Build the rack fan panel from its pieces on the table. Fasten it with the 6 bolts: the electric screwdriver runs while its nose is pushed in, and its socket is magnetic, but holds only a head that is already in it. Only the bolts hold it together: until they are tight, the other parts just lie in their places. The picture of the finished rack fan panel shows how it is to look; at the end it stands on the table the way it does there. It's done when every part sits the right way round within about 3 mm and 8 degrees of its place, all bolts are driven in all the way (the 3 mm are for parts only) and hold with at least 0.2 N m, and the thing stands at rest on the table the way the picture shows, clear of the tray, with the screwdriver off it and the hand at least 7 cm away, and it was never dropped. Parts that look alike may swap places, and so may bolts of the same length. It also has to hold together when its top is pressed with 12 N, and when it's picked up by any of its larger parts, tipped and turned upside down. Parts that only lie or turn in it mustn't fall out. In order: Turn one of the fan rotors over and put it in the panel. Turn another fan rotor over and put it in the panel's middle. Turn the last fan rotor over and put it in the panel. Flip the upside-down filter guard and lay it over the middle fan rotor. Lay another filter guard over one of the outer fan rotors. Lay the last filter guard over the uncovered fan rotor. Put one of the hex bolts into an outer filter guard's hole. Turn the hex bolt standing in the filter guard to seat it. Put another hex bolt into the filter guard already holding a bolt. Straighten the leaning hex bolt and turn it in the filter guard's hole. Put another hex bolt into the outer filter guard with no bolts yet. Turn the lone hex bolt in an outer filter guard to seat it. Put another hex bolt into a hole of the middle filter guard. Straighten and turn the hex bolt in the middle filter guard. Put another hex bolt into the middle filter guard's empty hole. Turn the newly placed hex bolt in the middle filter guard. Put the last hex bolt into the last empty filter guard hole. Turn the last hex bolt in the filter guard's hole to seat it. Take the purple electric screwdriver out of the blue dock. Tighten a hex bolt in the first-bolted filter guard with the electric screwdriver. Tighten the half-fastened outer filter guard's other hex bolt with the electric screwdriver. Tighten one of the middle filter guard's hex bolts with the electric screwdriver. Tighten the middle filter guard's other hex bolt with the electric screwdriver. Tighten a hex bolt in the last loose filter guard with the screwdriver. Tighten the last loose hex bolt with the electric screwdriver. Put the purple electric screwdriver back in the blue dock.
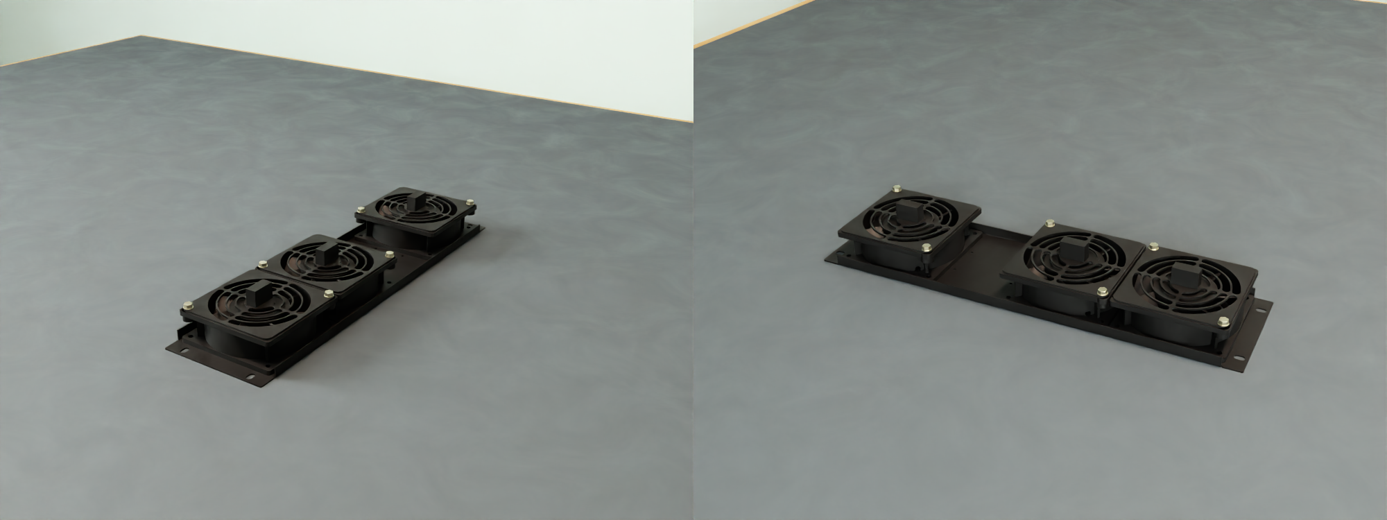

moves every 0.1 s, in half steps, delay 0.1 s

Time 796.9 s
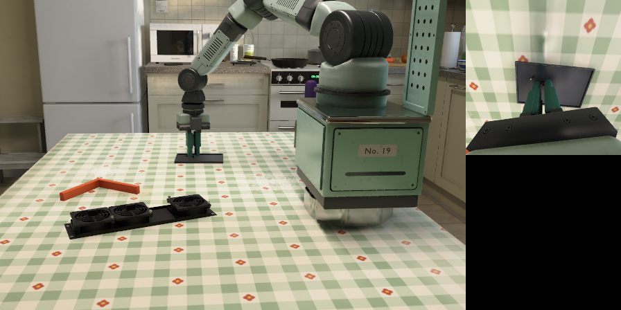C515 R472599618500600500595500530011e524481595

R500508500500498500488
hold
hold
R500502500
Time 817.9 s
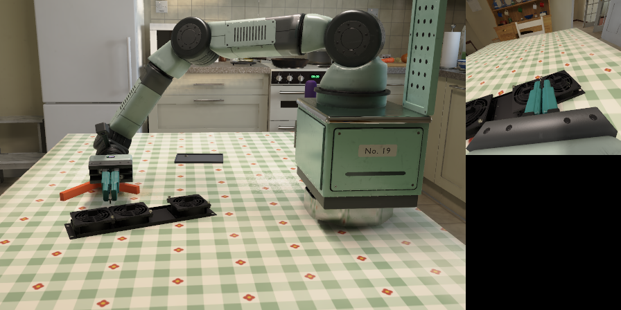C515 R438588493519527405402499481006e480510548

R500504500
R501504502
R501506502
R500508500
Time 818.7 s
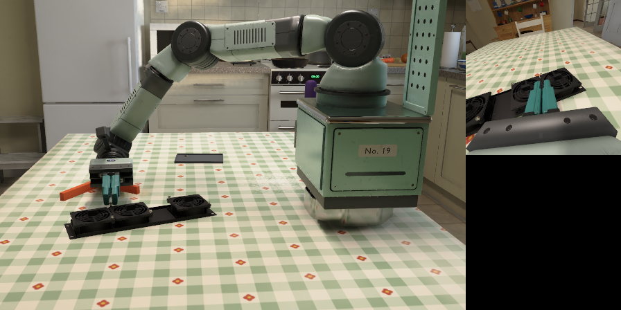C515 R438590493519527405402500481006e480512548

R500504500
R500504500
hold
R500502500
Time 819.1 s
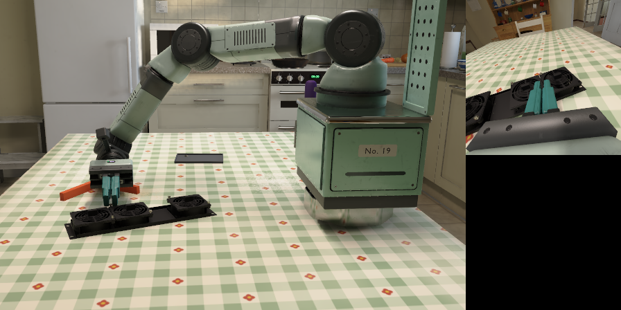C515 R438591493519527405402499481006e480513548

hold
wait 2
Re503502507
hold
R499502503
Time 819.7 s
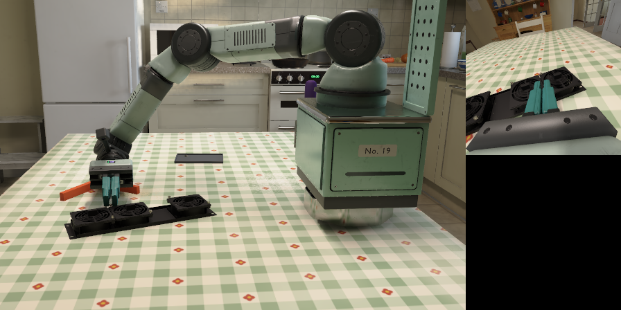C515 R438591493519527405402499481006e480514549

R499504503
R498504501
hold
R500504500
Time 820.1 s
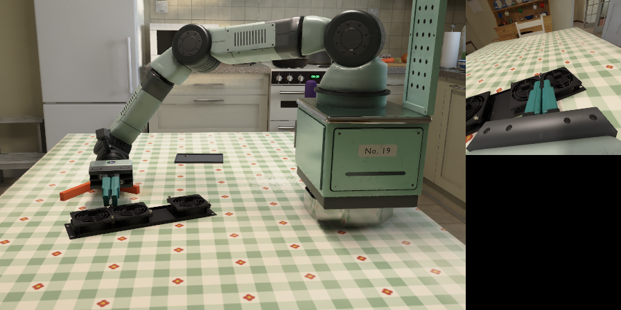C515 R438591493519526405402500480006e480514549

hold
R502504499
R503504501
R501504502
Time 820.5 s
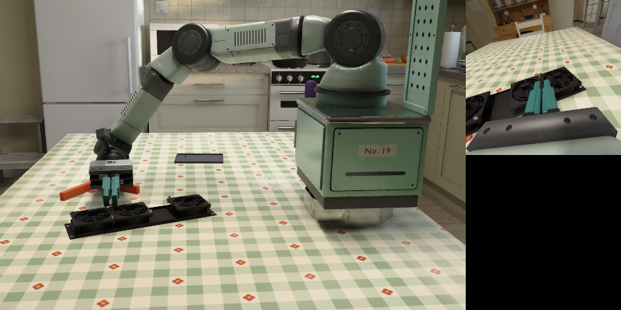C515 R438591493518526405402499481006e480514549

hold
R499504503
hold
hold
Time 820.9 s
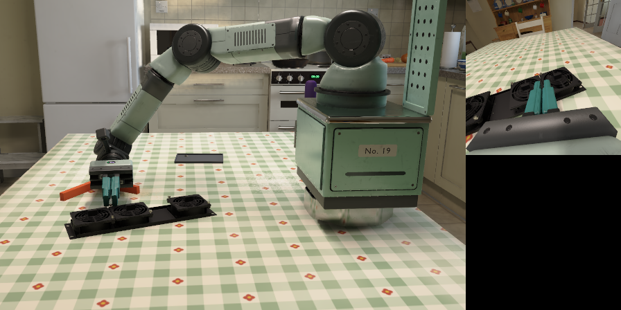C515 R438591493519526405402500480006e480514549

R501504502
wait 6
R501502502
hold
hold
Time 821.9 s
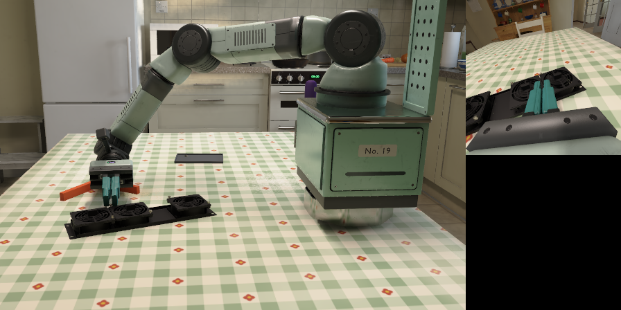C515 R438591493518526405402499481006e480514549

R499502503502500499514
R499502503502500499505
hold
hold
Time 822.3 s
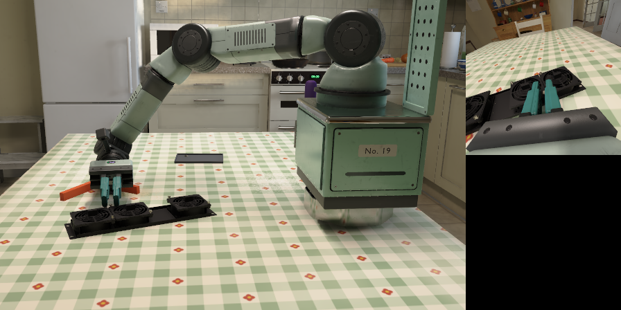C515 R438591493518527405402500481020e480514549

hold
hold
hold
R502496499
R502492499
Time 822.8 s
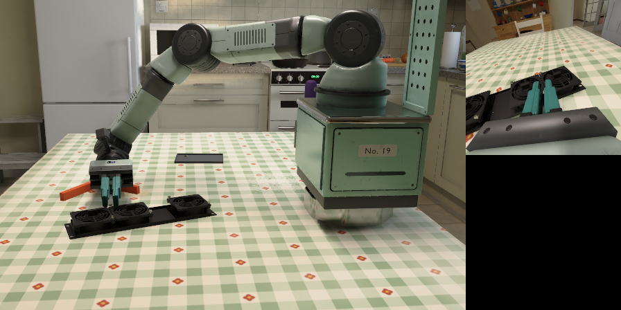C515 R438591493519527406402500481011e480513549

R500488500
R498486501500500500515
R498488501
R500492500
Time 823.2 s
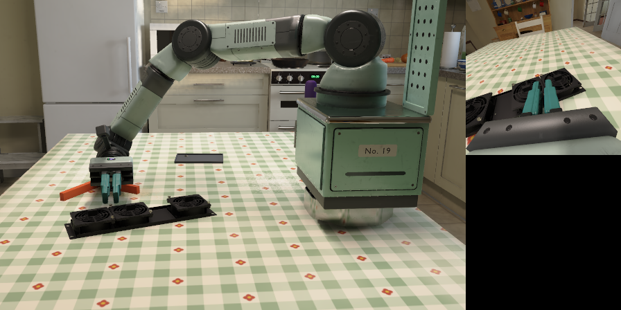C515 R438589493518527406402500481011e480511549

hold
R500498500
hold
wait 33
R500500500502498504503
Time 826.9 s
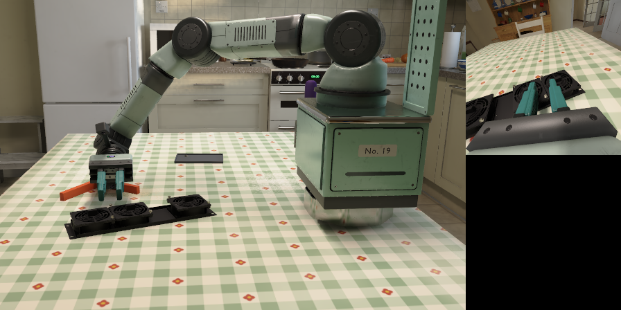C515 R438588493519527406402500481026e480510549

R500500500506494513500
R500498500512488530500
R500498500519480551495e501442502
R500498500526472565500
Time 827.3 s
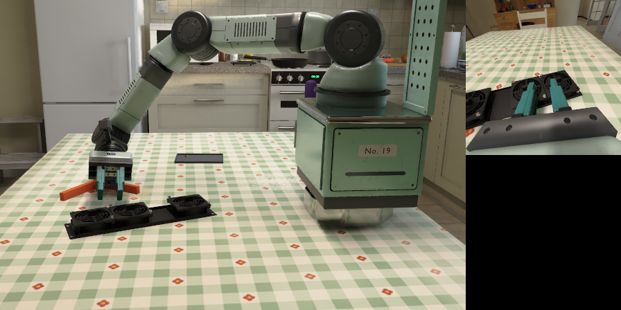C515 R438587493519536409404486474029e480507549

R499498503531464572500
R499498503532458573500
R499500503532452569500
R501500502534446564500
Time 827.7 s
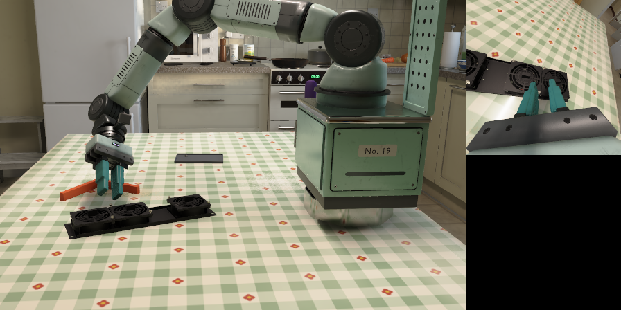C515 R438587494516567427438449440024e481487545

R501502502537442560500
R500504504536440554500
R499504503536434549500
R500506500538428544500
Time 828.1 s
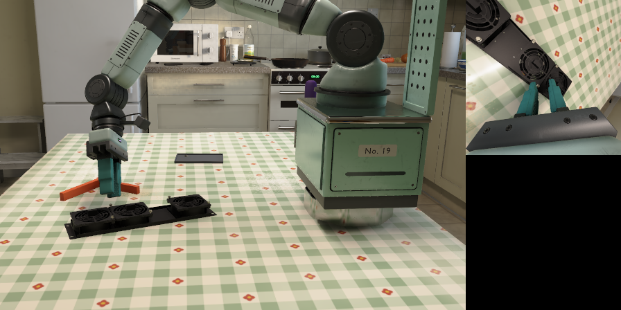C515 R437588494510588454495454411024e482474535

R500506500539426537500
R499506503541424532500
R499508503539422526500
R498508501533418520500
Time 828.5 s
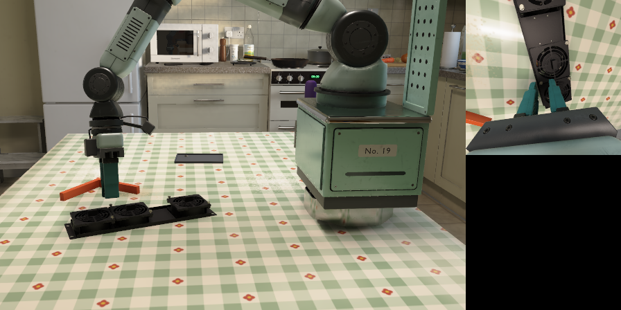C515 R437590494504599485554486417024e483467517

R500504500525412515500
R500502500516406510500
R499502503507402506500
R501502502503398501500
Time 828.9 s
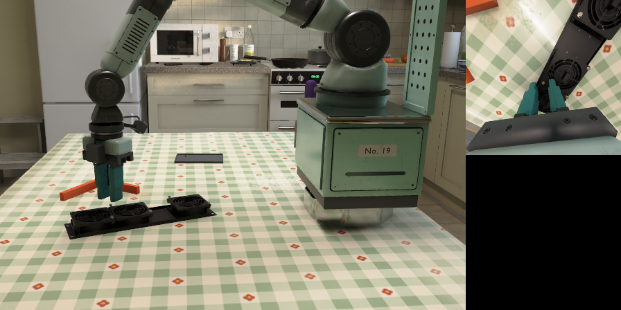C515 R437590494500600499595500470024e484467513

R501502502502400499500
R499500498500398500500
R500500500500396500500
R500500500500396500500
